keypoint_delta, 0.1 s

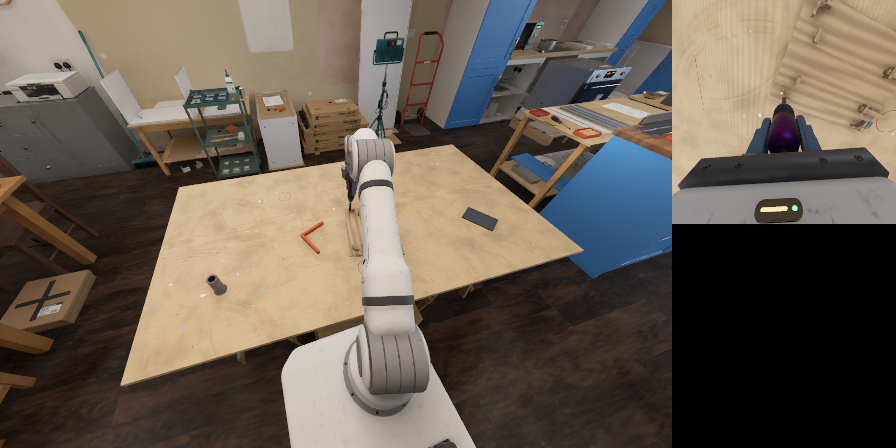R 70 658 809, 0 100 2, 49 1 -87, 35. Base. Head -19 48. Camera 824, 0 74 67, 100 0 0

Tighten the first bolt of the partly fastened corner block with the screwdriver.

R500500501519501468485500529 B500500500 E501500
